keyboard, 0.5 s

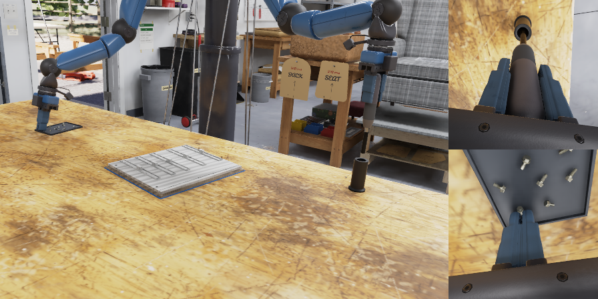R -668 466 1550, -15 96 -21, 83 1 -56, 2. L 409 213 1131, 0 100 0, 79 0 61, 31. Base. Camera 1244, 2 32 95, 100 -5 0

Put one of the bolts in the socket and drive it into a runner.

R> d1 r7 q1 x2 L> a12 f3 w1 e1 j1 x31
